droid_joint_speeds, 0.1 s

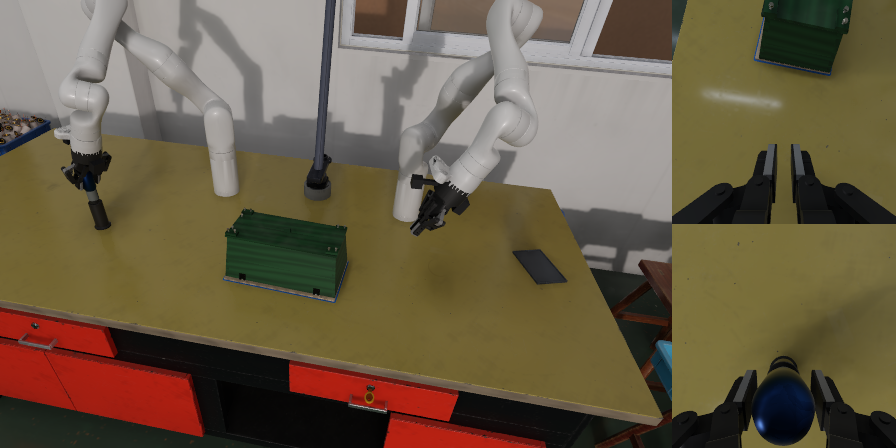R joints -66 40 -62 109 62 75 44, 365 -622 168, -17 -39 -91, -92 40 0, 44. L joints -53 29 -45 101 -8 63 97, 452 347 228, 2 -46 -89, -99 -13 5, 11. Camera 1310 262 809, -81 -11 -58, -17 98 5

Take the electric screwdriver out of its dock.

[0.02, 0.00, 0.00, -0.02, -0.02, 0.02, 0.00, 0.95, 0.52, -0.40, 0.41, 0.07, 0.88, -0.01, -0.71, 0.87]
